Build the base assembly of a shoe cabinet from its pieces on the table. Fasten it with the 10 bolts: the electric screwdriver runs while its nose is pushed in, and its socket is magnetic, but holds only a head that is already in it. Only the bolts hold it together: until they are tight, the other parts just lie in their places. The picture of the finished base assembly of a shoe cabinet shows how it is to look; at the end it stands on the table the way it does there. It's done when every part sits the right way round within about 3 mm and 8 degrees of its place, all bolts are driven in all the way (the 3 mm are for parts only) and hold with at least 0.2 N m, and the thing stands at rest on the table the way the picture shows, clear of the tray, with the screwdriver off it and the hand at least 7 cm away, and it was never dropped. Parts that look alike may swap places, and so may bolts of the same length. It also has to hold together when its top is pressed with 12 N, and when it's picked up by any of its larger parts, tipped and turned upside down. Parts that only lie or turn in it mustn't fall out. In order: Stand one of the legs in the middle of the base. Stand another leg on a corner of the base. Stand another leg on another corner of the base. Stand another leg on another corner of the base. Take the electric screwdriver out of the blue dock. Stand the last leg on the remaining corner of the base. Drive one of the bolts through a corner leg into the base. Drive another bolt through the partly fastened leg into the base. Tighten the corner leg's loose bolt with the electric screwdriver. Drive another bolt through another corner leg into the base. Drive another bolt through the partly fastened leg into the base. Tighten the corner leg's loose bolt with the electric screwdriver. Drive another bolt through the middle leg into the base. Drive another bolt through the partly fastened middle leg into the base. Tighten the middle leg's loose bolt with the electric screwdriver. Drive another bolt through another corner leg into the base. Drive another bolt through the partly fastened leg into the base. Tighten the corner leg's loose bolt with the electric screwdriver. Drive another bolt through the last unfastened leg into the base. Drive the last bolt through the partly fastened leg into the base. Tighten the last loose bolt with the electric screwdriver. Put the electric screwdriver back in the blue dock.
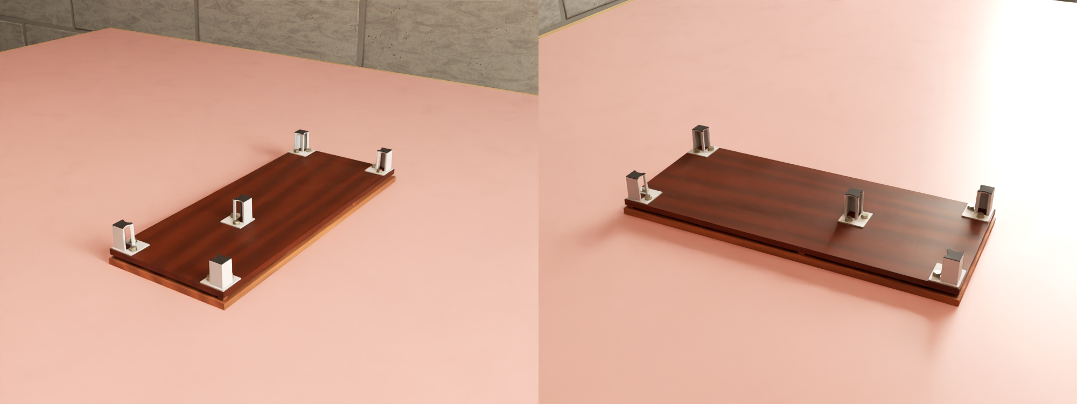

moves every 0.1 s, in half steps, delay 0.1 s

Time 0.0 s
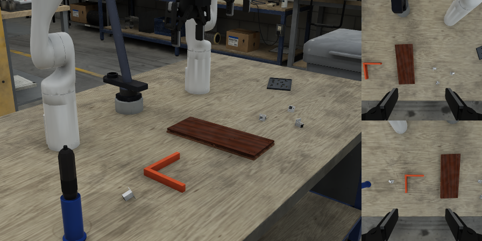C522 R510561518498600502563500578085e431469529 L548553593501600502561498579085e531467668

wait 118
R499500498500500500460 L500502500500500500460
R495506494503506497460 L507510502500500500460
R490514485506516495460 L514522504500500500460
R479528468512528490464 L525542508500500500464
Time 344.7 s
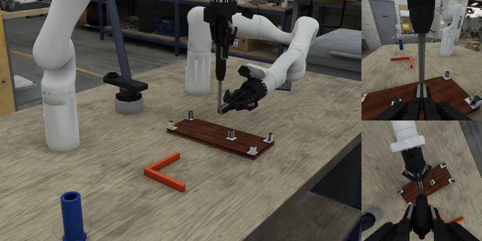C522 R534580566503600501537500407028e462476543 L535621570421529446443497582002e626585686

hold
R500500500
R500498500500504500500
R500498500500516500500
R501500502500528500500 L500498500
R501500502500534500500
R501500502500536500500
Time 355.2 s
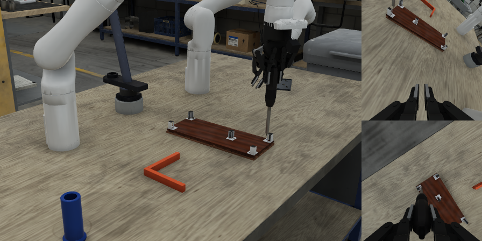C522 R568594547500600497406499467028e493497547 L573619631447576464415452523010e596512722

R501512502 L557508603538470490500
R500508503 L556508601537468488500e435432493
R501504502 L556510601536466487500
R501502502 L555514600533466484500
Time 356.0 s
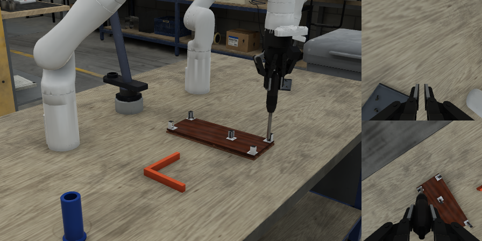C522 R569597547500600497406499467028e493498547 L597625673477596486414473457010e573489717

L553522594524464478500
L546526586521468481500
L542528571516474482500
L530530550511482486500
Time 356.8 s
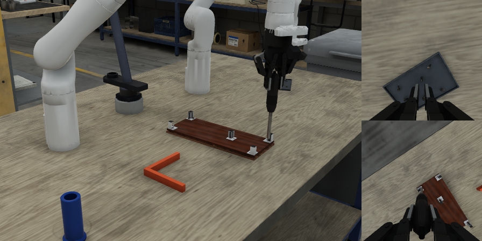C522 R569597547500600497406499467028e493498547 L610636695496600500428497430010e575489713

hold
hold
hold
hold
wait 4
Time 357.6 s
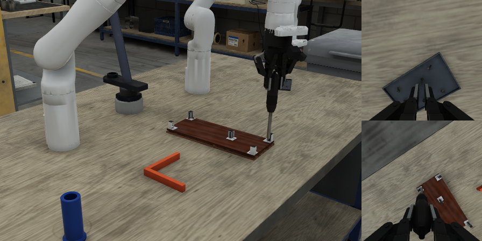C522 R569597547500600497406499467028e493498547 L610636695497600500428498431010e575488712

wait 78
R501500502 L499502498
R503500503 L497506500
R501502504 L497510500
R500502503 L500510500
R500502500 L500510500
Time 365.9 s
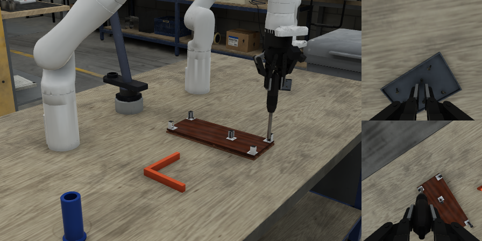C522 R569597548500600497406499467028e493498547 L610638694497600500428498431010e577489712

L498510501
R500500500 L497510500
R500502500 L500508500500500500490
L500506500
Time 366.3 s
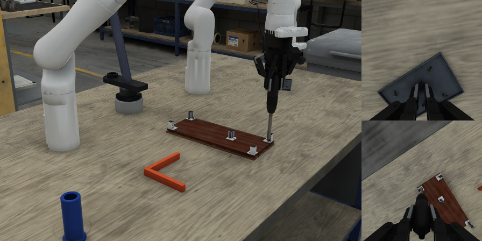C522 R569598548501600497406499467028e493498547 L610640695496600500428498431010e578490712

R500502500
hold
R500502500 L500504500
hold
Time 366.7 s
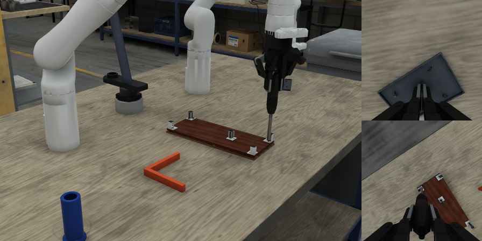C522 R569598548501600497406499467028e494498547 L610640695497600500428498431002e578490712

hold
L500502500
L500496500
L500490500
L500482500
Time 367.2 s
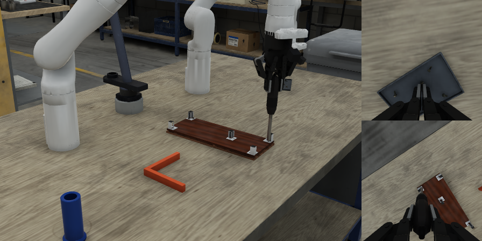C522 R569599548500600497406499467028e494499547 L610639695496600500428498431002e577490712

L500486500
hold
hold
hold
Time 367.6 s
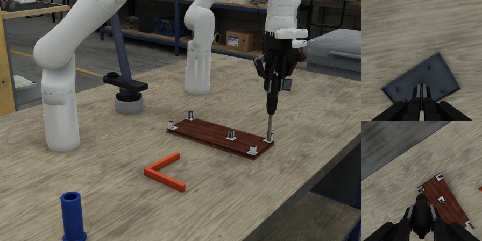C522 R569599548500600497406499467028e494499547 L610637695496600500428498431002e576489712

hold
Re500500513 Le505488462
hold
hold
hold
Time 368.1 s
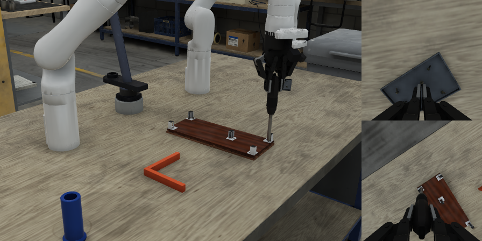C522 R569599548500600497406499467028e494499549 L610637695497600500428498431002e577487707

hold
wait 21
L500498500
L500492497
L497486490497502500500
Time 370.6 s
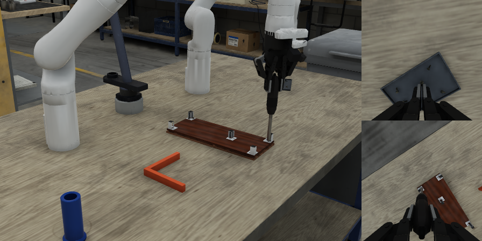C522 R569599548500600497406499467028e494499549 L610636694496600500428498431002e576487707

L490480472494506502500
L481476451490512503500
L472476425487518506500
L464478408482522507500
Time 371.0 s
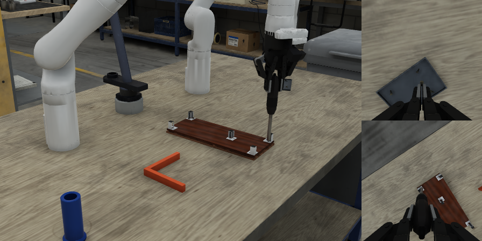C522 R569599548500600497406499467028e494499549 L606632684494600494423492437002e572485708

L461480398479524506500
L458484395477524506500
L456488392477526506500
L458488390477526503500
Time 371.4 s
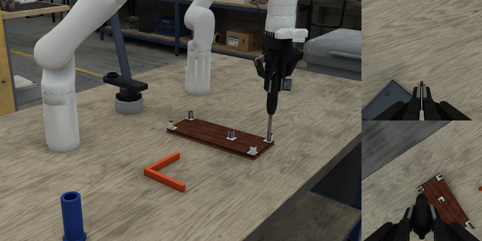C522 R569599548500600497406499467028e494499549 L597627663488598481413481454002e572485708

L459488389476526502500
L459490389474524503500
L458492390474524503500
L458494390474524500500
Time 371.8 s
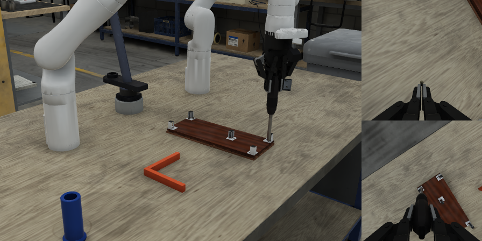C522 R569599548500600497406499467028e494499549 L588625640482593468407473475002e578489709

L459494389474524500500
L456496389474522500500
L456498389473522499500
L458498390473522496500
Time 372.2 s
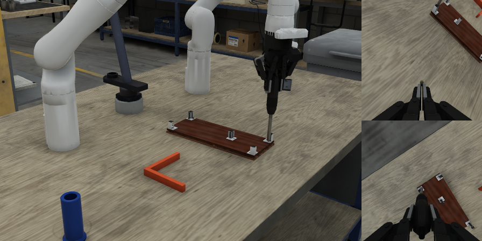C522 R569599548500600497406499467028e494499549 L579624617476586456404471496002e589496705

L460498391472522494500
L459500389472520494500
L459502389472520494500
L458504390472520494500
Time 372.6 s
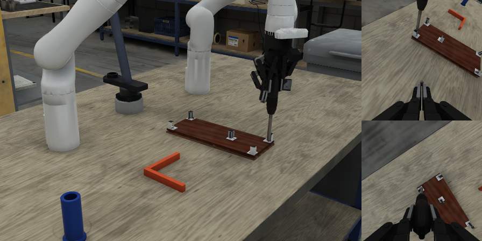C522 R569599548500600497406499467028e494499549 L570624594471578444404476516002e603506695

L456506392471518493500
L457508393472518491500
L458510395472516491500
L462514399474514490500
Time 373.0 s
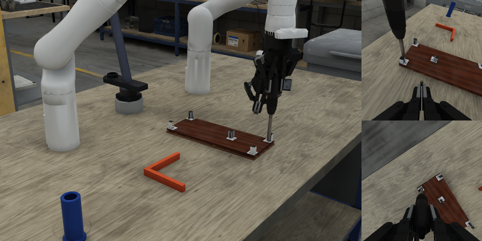C522 R569599548500600497406499467028e494499549 L561625572467568434407487533002e613519678

L466520414478512492500
L474524433483508495500
L484530459490504498500
L491530476495502497500
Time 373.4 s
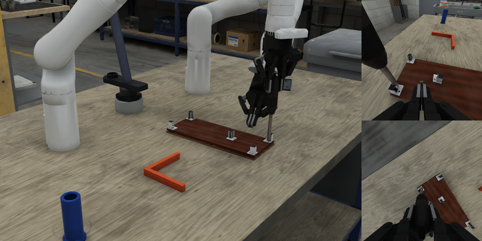C522 R569599548500600497406499467028e494499549 L555630558465561429409494540002e619531664

L498522488
L499514496
L502506499500500500500
hold
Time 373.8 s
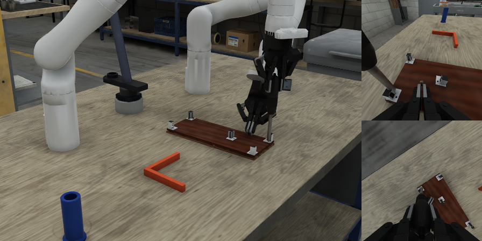C522 R569599548500600497406499467028e494499549 L555634556465560428409496541002e619534661

L500500500
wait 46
L500504500
R500500500 L500508500
L500510500
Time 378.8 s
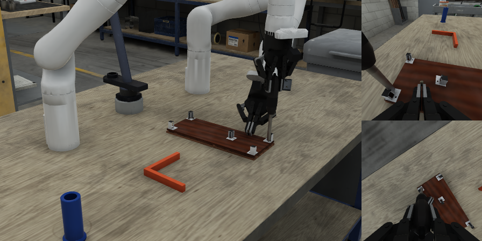C522 R569599548500600497406499467028e494499549 L555634556465560428409496541002e620535661

R500500500 L500508500
R500500500
hold
R502500499
